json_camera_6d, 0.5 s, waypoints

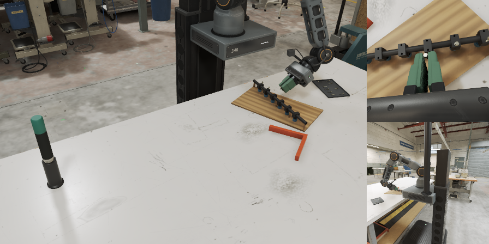R 398 -138 1370, -74 66 9, -37 -52 77, 6. Base. Camera 732, -1 -82 -57
{"arm": {"position": [0.398, -0.138, 1.370], "rotation": [-0.558, -0.537, -0.633, -0.370, -0.521, 0.769], "gripper": 0.006}, "base": [0.000, 0.000, 0.000]}

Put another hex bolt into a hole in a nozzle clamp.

{"arm": {"position": [0.395, -0.137, 1.371], "rotation": [-0.552, -0.537, -0.638, -0.373, -0.526, 0.765], "gripper": 0.000}, "base": [0.000, 0.000, 0.000]}
